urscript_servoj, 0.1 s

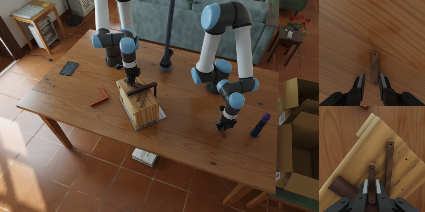R joints 28 1 107 108 90 -59, 422 -76 228, 0 0 -100, -100 5 0, 11. L joints -36 1 138 139 90 -5, 437 522 53, 0 -1 -100, -51 86 -1, 26. Camera 1204 375 1169, -57 -20 -80, -34 94 0
servoj([0.4886, 0.0156, 1.8686, 1.8885, 1.5713, -1.0315]) # right
rq_move(224) # right
servoj([-0.6198, 0.0175, 2.4086, 2.4273, 1.5701, -0.0860]) # left
rq_move(178) # left

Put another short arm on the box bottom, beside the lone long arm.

servoj([0.4886, 0.0220, 1.8757, 1.9022, 1.5682, -1.0292]) # right
rq_move(255) # right
